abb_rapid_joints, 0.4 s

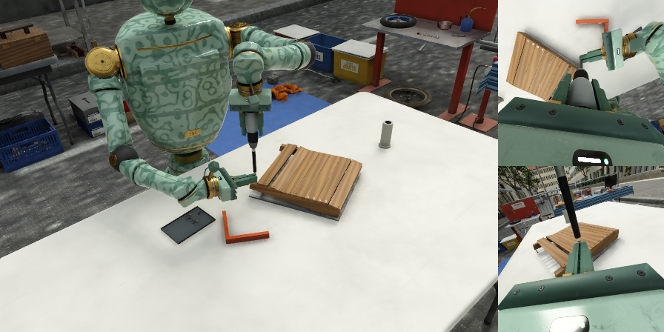R joints 42 7 -36 69 123 -71 117, 519 82 142, 0 99 -11, 100 0 0, 2. L joints 100 21 -75 85 140 -133 84, 520 90 308, 0 0 -100, -50 -87 0, 36. Torso joints 304. Base. Camera 1468 -292 893, -77 30 -57, 40 92 -6
T_ROB_R: MoveAbsJ [41.6,6.6,-36.1,69.2,123.1,-70.8,117.5], vmax, fine, tool0;
T_ROB_R: g_MoveTo 1.9;
T_ROB_L: MoveAbsJ [100.4,21.2,-75.4,85.4,139.8,-133.3,83.7], vmax, fine, tool0;
T_ROB_L: g_MoveTo 36.3;
Set_torso [304.1];
Set_base [0.0,0.0,0.0];

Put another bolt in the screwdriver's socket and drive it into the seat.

T_ROB_R: MoveAbsJ [41.5,6.6,-36.1,69.0,123.1,-70.8,117.3], vmax, fine, tool0;
T_ROB_R: g_MoveTo 0.2;
T_ROB_L: MoveAbsJ [99.0,21.4,-74.8,85.9,138.6,-133.2,83.8], vmax, fine, tool0;
T_ROB_L: g_MoveTo 26.3;
